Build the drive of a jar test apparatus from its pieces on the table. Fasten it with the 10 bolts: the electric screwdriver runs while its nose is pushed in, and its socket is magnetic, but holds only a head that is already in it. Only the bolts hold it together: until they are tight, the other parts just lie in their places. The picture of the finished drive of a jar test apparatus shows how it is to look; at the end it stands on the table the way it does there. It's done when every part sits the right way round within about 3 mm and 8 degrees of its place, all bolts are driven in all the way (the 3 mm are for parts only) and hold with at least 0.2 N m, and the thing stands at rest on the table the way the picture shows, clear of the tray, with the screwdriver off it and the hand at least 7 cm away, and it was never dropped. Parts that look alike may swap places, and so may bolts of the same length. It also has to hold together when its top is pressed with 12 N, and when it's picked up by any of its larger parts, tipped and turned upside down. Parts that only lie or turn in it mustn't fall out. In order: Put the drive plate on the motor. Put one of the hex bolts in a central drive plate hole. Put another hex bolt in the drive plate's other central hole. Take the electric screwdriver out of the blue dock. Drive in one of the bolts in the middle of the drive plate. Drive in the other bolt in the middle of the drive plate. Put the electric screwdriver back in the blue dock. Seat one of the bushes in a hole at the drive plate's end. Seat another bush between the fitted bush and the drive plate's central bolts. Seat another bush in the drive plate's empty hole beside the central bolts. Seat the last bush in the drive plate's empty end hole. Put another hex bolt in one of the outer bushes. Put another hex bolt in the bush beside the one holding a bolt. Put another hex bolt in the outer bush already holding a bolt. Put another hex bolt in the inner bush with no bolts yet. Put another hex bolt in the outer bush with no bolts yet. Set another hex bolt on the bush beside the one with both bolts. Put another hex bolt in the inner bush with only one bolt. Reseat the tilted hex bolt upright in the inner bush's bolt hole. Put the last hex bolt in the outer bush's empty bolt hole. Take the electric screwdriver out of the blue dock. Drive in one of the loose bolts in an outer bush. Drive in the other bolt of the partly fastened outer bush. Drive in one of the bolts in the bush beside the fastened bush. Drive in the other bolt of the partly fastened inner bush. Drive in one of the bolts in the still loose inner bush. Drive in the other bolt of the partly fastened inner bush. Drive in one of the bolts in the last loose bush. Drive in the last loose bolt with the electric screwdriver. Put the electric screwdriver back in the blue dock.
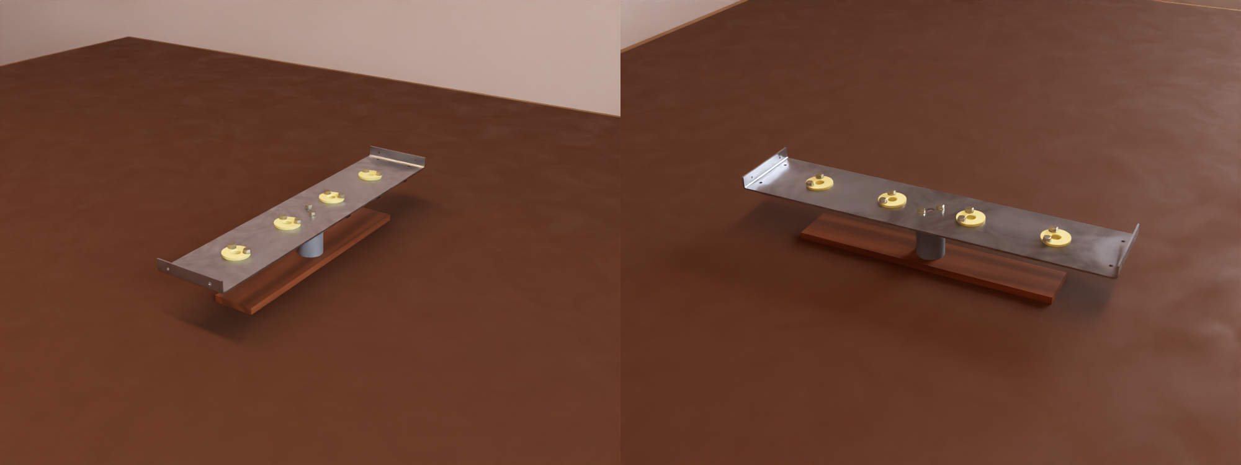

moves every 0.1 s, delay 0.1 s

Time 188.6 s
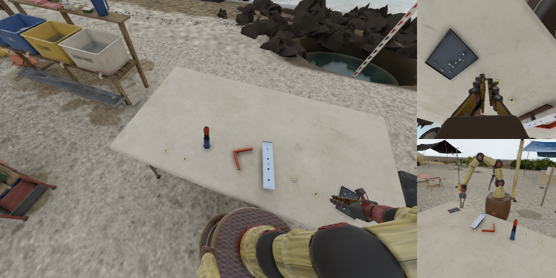C558 R663716296497592540405510469006e611563255

R455494532494490496500
R457494532494490496500
R457493532494490497500
R456492531494490497500
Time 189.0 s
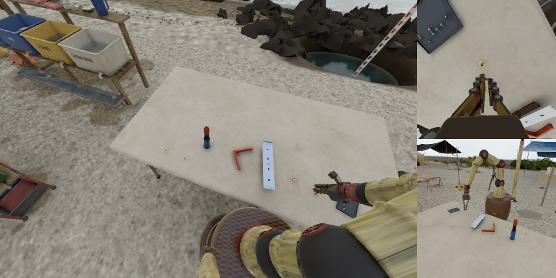C558 R645714310499595530412513455006e599557265

R455493531493489497500
R456493531493489497500e480489528
R457493531493490498500
R456493531494490498500
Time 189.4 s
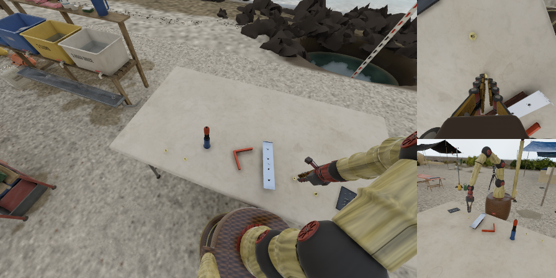C558 R626712323501598519421512440006e589551276

R456494530494490498500
R457493530494490499500
R459494528494490500500
R463497527494491500500
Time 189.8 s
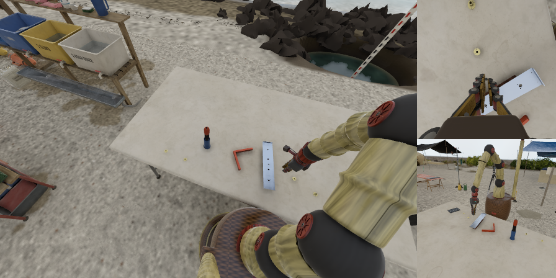C558 R607710336502600509431508428006e580548288

R468500523495493500500
R473502519496494500500
R479504514497495500500
R485507511498497500500
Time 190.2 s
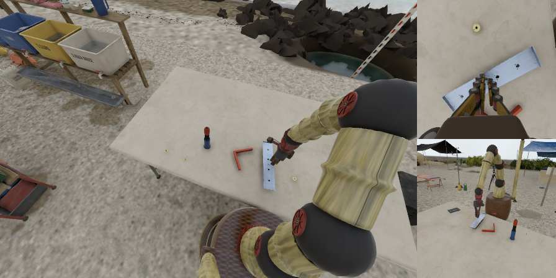C558 R593711346503600501440503420006e572550296

R491510506499498501500
R496510502
R499507499
hold
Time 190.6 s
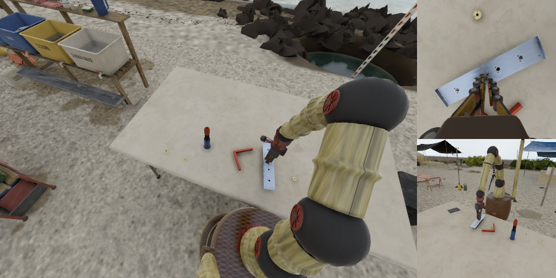C558 R589715349503600499443501418006e571553301

hold
hold
hold
hold
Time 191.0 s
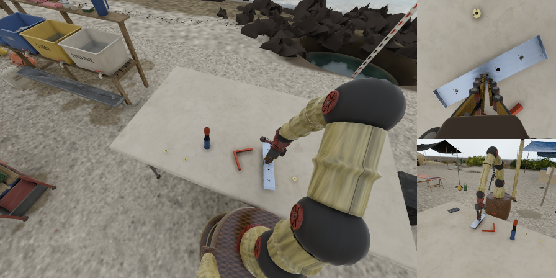C558 R588716349503600499443501418006e571554301

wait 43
R500500499
R501502499500500501500
R501502498
R501502499
hold
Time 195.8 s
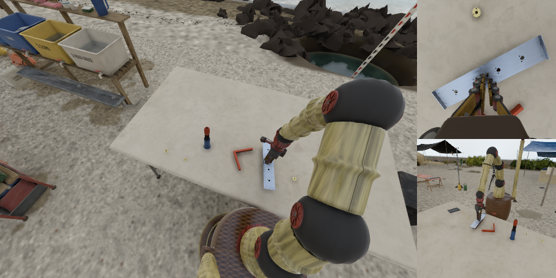C558 R589717349502600499443500418006e571554302

hold
R500499498
R501499498
R501499498499500499500
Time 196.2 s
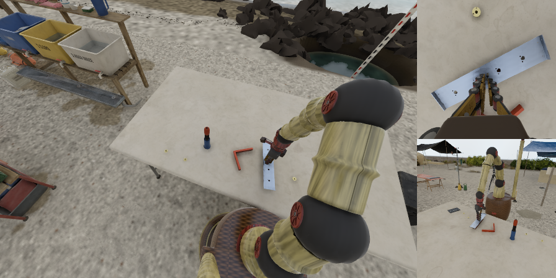C558 R589717349502600499443500418006e572555302

R500499499498500497500
R499500500496500494500
R498500500495500492500
R498500500496500493500
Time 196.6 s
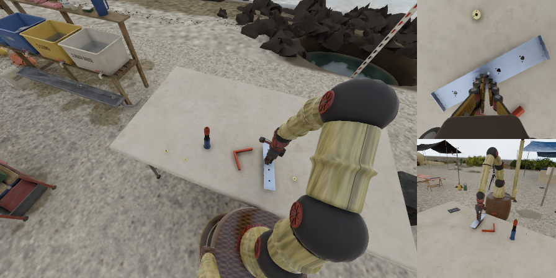C558 R589718349506600496443500418006e570556304

hold
R500498500
hold
hold
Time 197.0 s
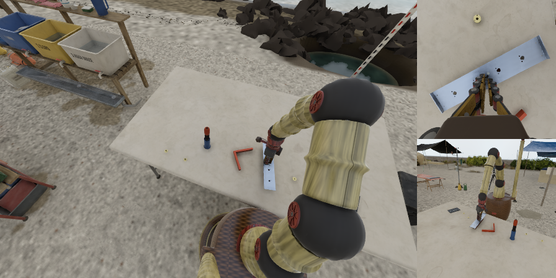C558 R589718349512599493443501418006e567557305

hold
R500499499500500500514
R500499499500500500504
hold
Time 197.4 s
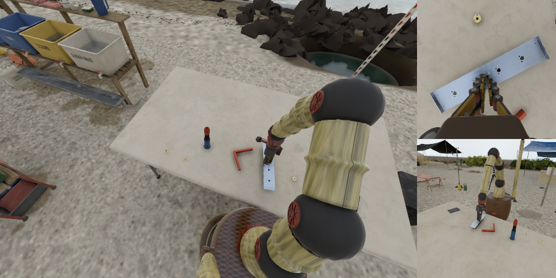C558 R588718349512599493443501418006e567557305

hold
hold
hold
hold
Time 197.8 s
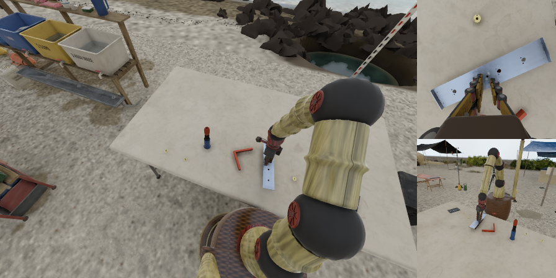C558 R588718349512599493443501418016e567557305

hold
hold
hold
hold
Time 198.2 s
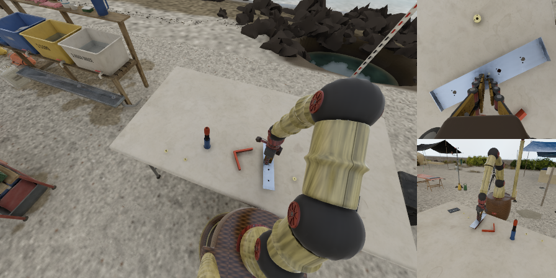C558 R588718349512599493443501418010e567557305

hold
hold
hold
hold
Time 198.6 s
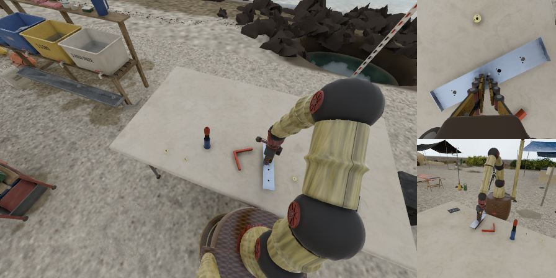C558 R588718349512599493443501418010e567557305

hold
hold
hold
hold
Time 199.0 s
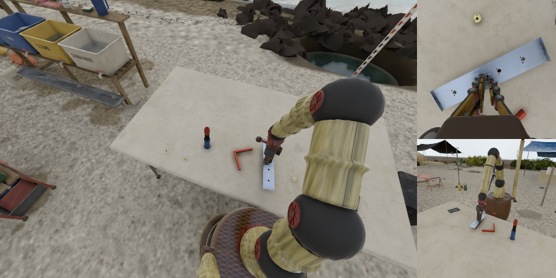C558 R588718349512599493443501418010e567557305

hold
hold
hold
hold
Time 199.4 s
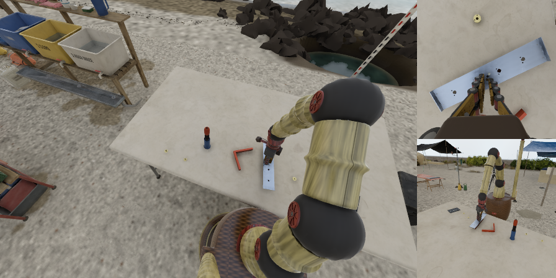C558 R588718349512599493443501418010e567557305

hold
hold
hold
hold
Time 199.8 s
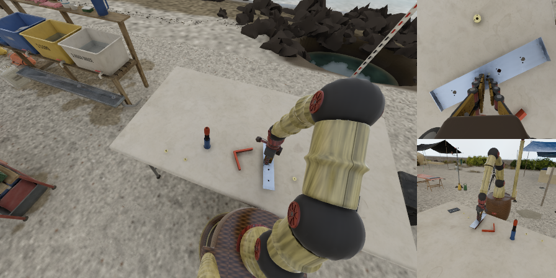C558 R588718349512599493443501418010e567557305

hold
hold
hold
hold
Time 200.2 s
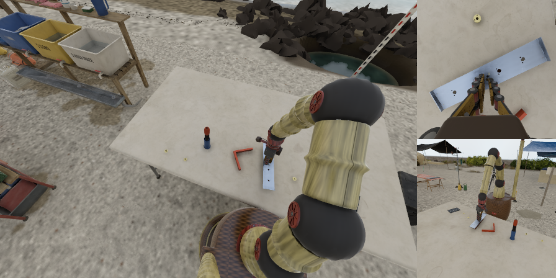C558 R588718349512599493443501418010e567557305

hold
hold
hold
hold
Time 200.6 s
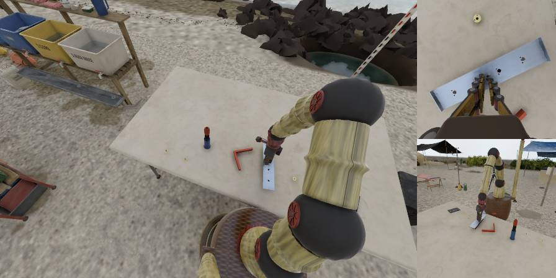C558 R588718349512599493443501418010e567557305

hold
hold
hold
hold
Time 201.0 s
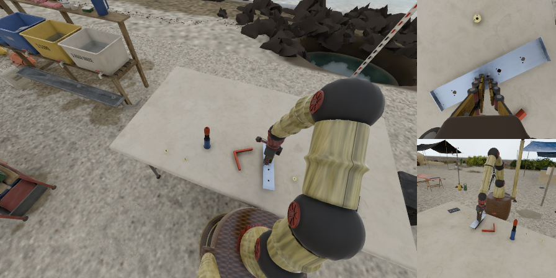C558 R588718349512599493443501418010e567557305

hold
hold
hold
hold
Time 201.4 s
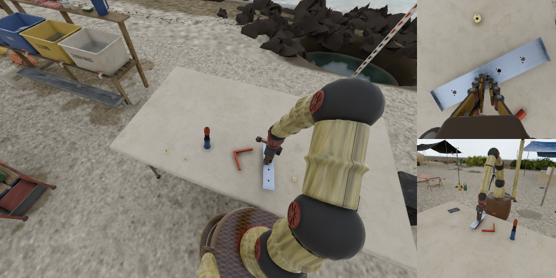C558 R588718349512599493443501418010e567557305

hold
hold
hold
hold
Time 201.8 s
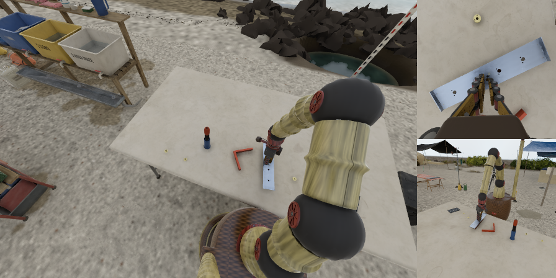C558 R588718349512599493443501418010e567557305

hold
hold
hold
hold
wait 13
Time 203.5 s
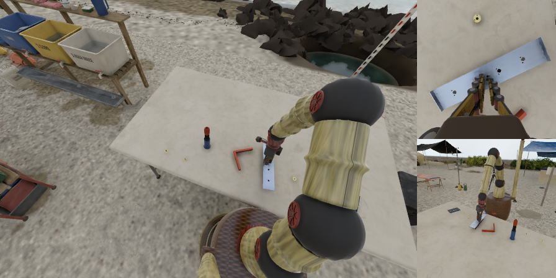C558 R588718349512599493443501418010e567557305

hold
hold
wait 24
R500495499500500500540
R500487499500500500540
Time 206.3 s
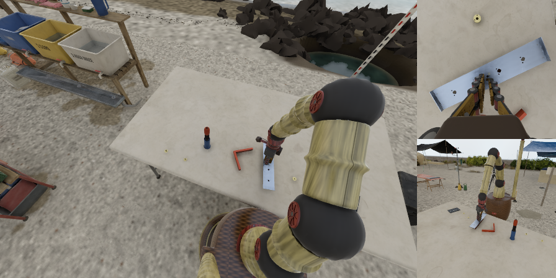C558 R588718349512599493443501418010e567557305

R500479499500500500540
R500474499500500500540
R499471499500499500540
R498470499500499501538
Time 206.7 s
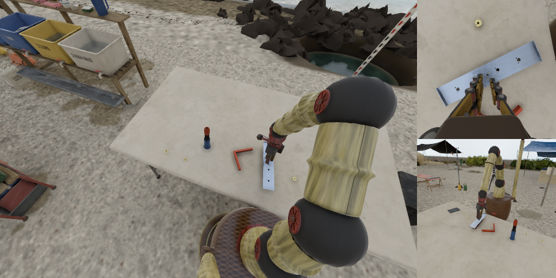C558 R588711349512599493443501418022e566552300

R498469501
R498468501499499500500
R496467502499499500500
R494465502499498501500
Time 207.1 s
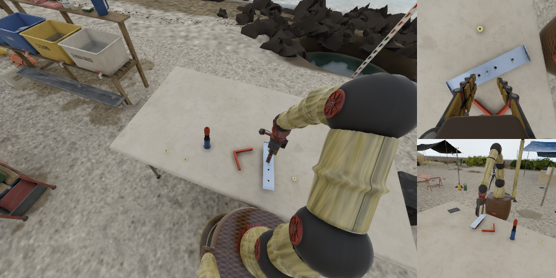C558 R587698350512599493444501417058e564545292

R491464502499497501500
R488463504500496501500
R484464505500495501500
R479465508499493502500
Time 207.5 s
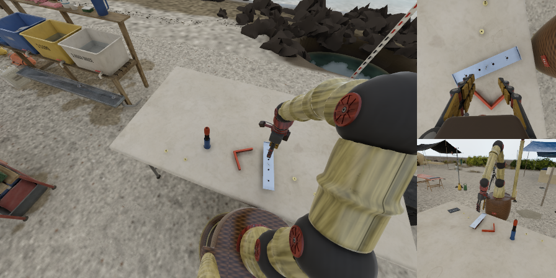C558 R583683351511599493448500415060e560539284

R471469510499491502500
R462476514499488502500
R455484515499486503500
R451489518500485504500
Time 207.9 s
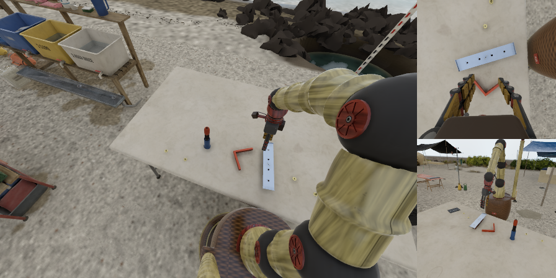C558 R571671356510599494460499408060e555535278

R450493519500484504500
R451495518500483504500
R452496518500483504500
R451497518500484504500
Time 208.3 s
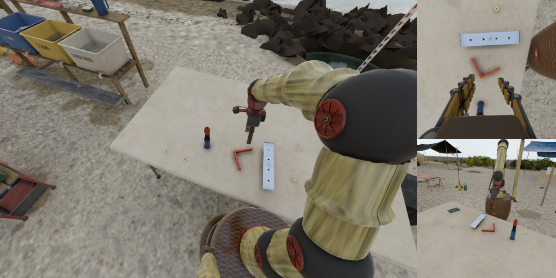C558 R550667363507600496482497402060e549536281

R450497518500484503500
R450496518501484503500
R450495518501484504500
R451496518501484504500
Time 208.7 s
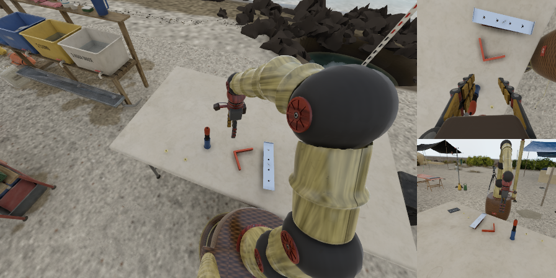C558 R528666371505600497506496400060e542538286

R453499517501484503500
R455503516501485503500
R460507515502487503500
R469513512502490503500
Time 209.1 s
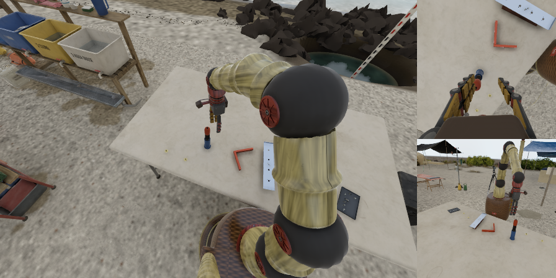C558 R507666378502600498529497404060e534542293

R479516508501493502500
R491516504
R499512501501499501500
R502505499
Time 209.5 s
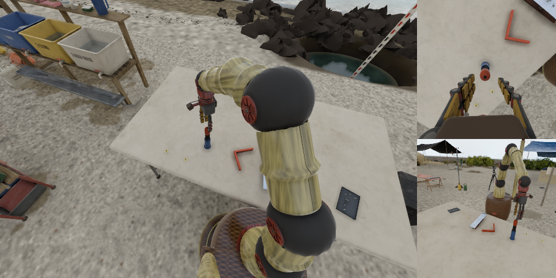C558 R497672381501600499540499408060e530547298

hold
hold
R500499499
hold
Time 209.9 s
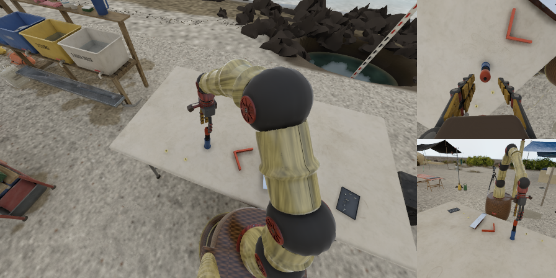C558 R497674382500600500540500408060e529547298

hold
hold
hold
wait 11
R501504500
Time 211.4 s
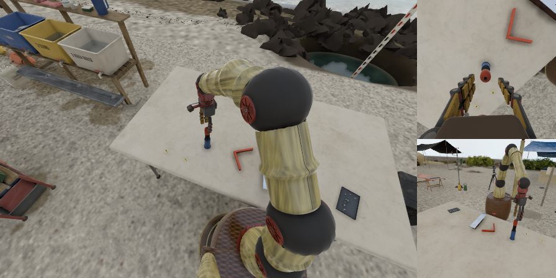C558 R497674382500600500540500408060e529547298

R501513501
R502524501499499500500
R502532500
R501535499
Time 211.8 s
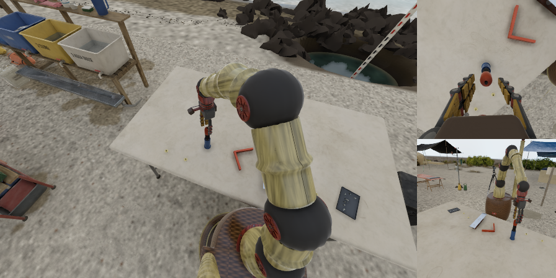C558 R498682383500600499541499409060e528550302

R501534498
R501529498
R502524498
R502516499
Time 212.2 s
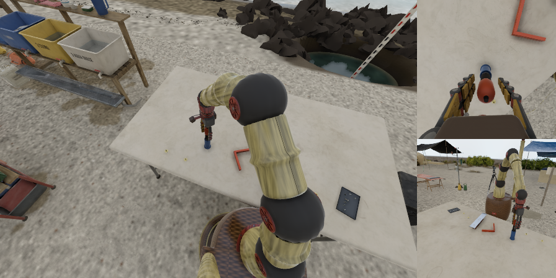C558 R498696382500600499541499409060e526556308

R502513499
R501507499
R500502500
hold
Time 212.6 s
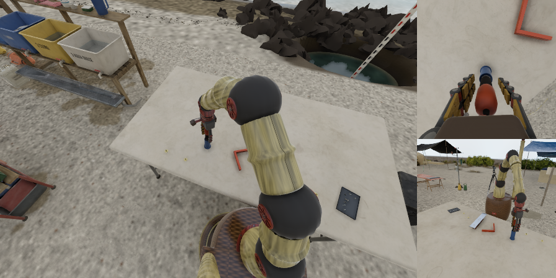C558 R498702382500600499541499409060e525560310

hold
R501498498501500500460
R501498498501500500460
R501498499500500500460
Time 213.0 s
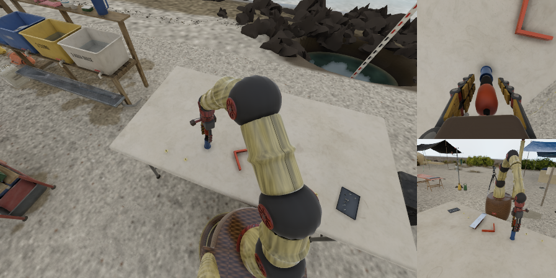C558 R498702382500600500541500409060e525560310

hold
hold
R501499498500500501461
R501498498
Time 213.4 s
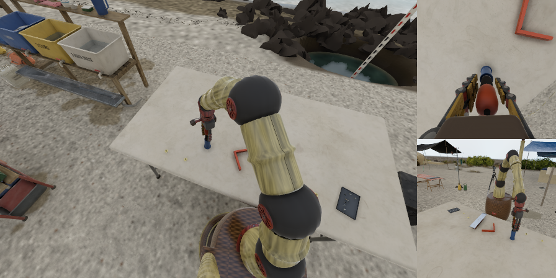C558 R498702383500600499541499409041e525560310

hold
hold
hold
hold
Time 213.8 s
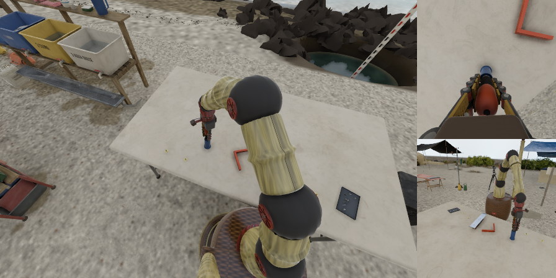C558 R498702382499600499541500409031e526560310

hold
hold
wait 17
R501494499
R501486500
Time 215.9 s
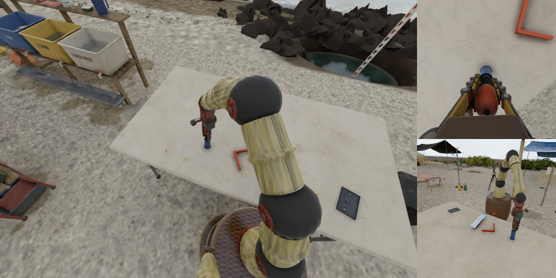C558 R498702382499600499541499409031e526560310

R501477500
R501472499
R501471498
R501472498
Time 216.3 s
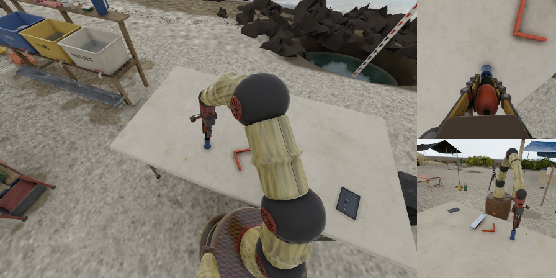C558 R498693382499600499541500409031e527556307

R500472499
R501472499
R503472498
R508474496
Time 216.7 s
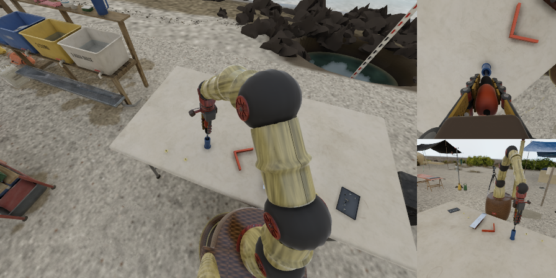C558 R498682382499600500541500409031e529551302

R516477492
R527484487
R538491483
R545496482
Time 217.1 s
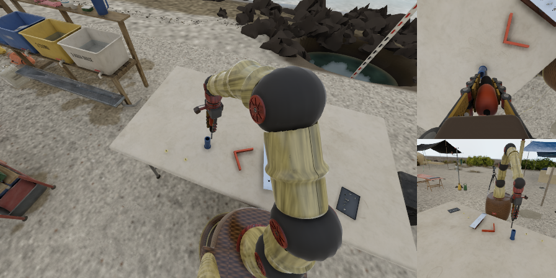C558 R507675379499600500541500409031e533546297

R549500481
R551503479
R551504479
R552503480
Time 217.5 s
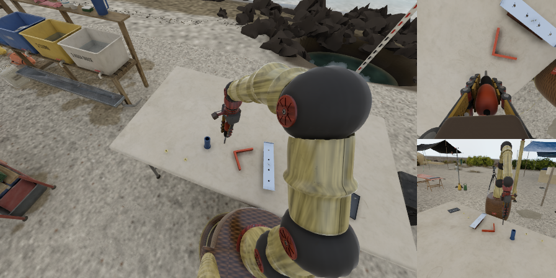C558 R527676371498600500541500409031e542541290

R553502480
R552501479
R551501478
R550502478
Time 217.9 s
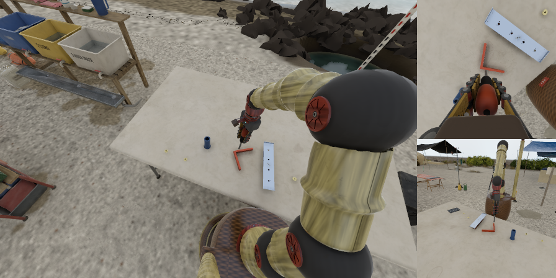C558 R549678364498600500541501409031e550539285

R550503478
R550503480
R549503480
R547503481
